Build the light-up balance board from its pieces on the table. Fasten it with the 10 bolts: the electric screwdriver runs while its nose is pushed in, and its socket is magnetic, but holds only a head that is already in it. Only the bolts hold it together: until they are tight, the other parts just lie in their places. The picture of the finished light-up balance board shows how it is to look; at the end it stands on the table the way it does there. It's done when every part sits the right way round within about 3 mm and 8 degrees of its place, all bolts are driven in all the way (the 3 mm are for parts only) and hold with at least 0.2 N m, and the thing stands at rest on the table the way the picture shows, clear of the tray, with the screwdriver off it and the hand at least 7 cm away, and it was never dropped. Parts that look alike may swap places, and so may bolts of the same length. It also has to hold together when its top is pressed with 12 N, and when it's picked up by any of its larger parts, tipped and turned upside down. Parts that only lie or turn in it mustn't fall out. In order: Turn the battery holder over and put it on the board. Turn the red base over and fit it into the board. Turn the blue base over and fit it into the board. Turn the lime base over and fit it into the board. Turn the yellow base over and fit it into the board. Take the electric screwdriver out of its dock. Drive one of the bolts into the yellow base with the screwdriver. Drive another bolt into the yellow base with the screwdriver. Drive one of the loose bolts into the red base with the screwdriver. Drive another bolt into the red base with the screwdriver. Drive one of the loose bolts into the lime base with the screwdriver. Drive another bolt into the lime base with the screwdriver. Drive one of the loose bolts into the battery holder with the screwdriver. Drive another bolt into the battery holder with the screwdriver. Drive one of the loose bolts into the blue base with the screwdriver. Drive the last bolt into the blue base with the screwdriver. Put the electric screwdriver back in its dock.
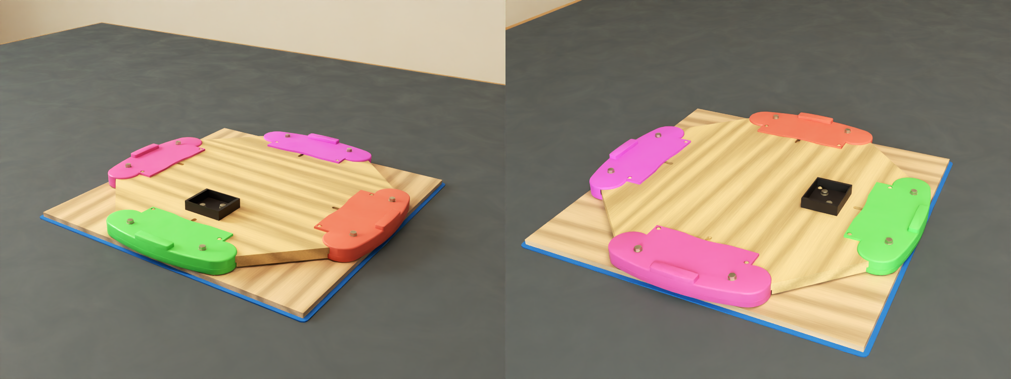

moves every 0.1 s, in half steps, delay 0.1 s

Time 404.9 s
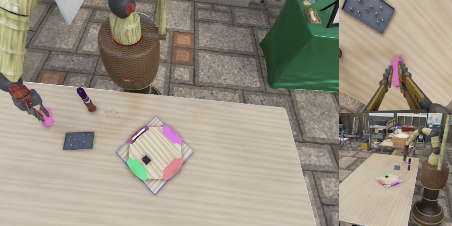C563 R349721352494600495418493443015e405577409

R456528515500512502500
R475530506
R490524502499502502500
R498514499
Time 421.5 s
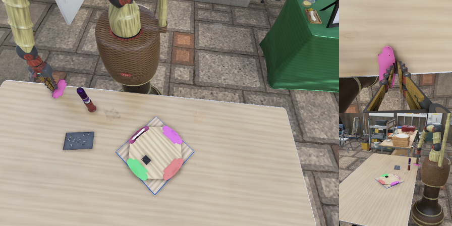C563 R343733406495600498400495506014e391571430

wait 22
R502494501
R504486501
R505476503500502500500
R505466505501504496510
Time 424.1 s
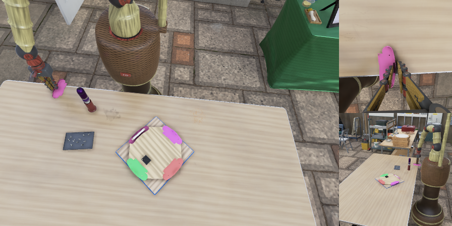C563 R343731406495600498400495507014e392570430

R504464509501508489500
R505464513502514485500
R508474517503518479500
R509482518502520475500
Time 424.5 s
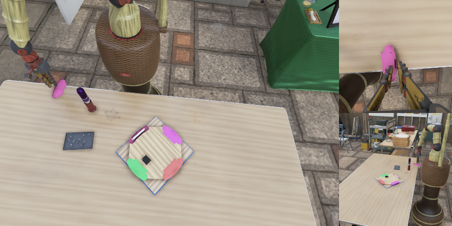C563 R344725408501600500401501512019e392566431

R511490520499522471500
R511490518499524471500
R511492520497524470500
R511494520495522470500
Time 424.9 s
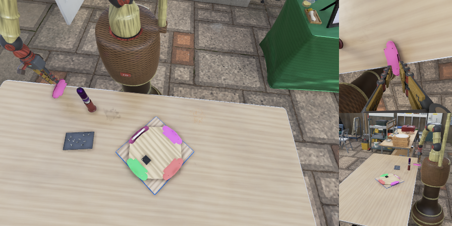C563 R346723411520598498406520528024e386568434

R511494520493522473500
R513494517491524473500
R513494517489524474500
R513496519489524472500
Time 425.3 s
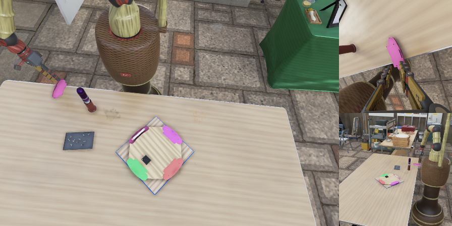C563 R348722415539591488418540542024e379573440

R511496518487524474500
R508498517484524477500e473542542
R508498517482524478500
R511498518482524478500
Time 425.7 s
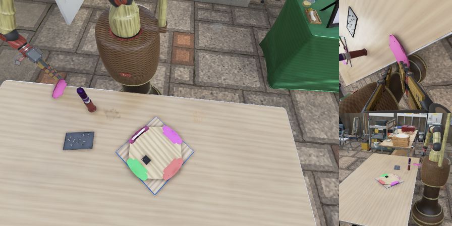C563 R349722418551581472435558550024e372579448

R506496517481524480500
R510502516481524482500
R510504516479524483500
R508502517478524485500
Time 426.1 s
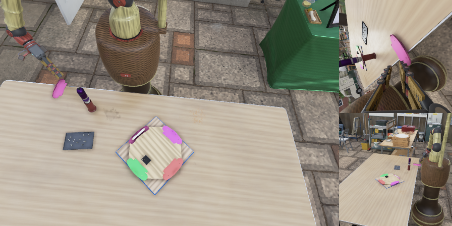C563 R351722421556568452454573551024e368587457

R508504517478526487500
R508504517476526487500
R510506516477526489500
R509506518477528489500
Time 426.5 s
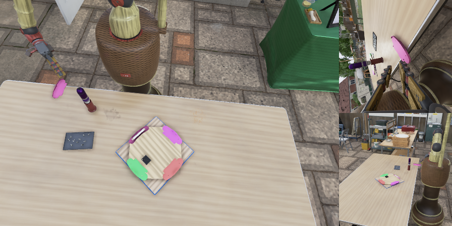C563 R352724425552553432471585544024e366595468

R508504517477528491500
R508506517476528494500
R508508515476528496500
R508508515476528496500e514552546
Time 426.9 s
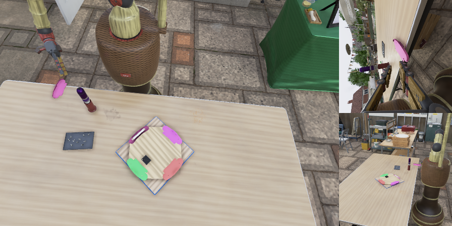C563 R353725428539536415485593533024e366603479

R505508513477528498500
R508510515477528499500
R504508516478530501500
R506512515478530501500
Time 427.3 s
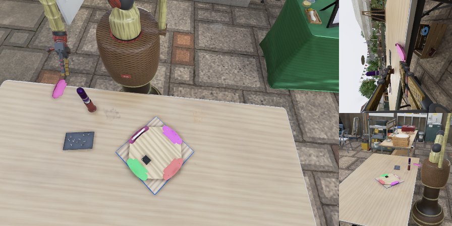C563 R354728431521520404492598519024e369613489

R507512513480530501500
R507516511482528502500
R505522505484524502500e521558517
R503528495488518501500
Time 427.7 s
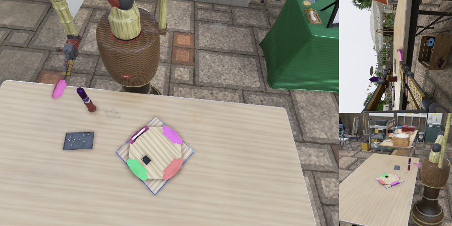C563 R355731435500506400493600506024e373624497

R501528485494510501500
R497522480499504502500
R500518482500502500500
R502508485
